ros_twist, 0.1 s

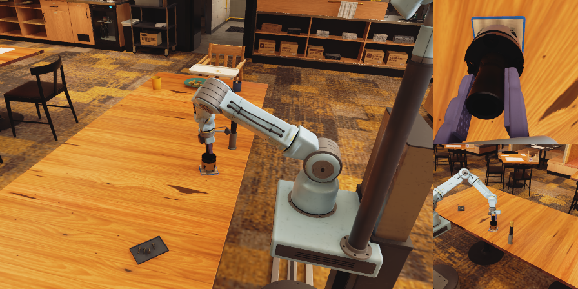R 502 -309 119, -14 -11 -98, -58 81 -1, 30. Base. Camera 219 942 881, 17 -85 -49, -97 -22 4

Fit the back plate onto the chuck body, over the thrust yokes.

twist: {linear: {x: -0.007, y: 0.006, z: 0.043}, angular: {x: 0.02, y: -0.01, z: 0.57}}
gripper: {position: 0.000}
cmd_vel: {linear: {x: 0.000, y: 0.000}, angular: {z: 0.00}}
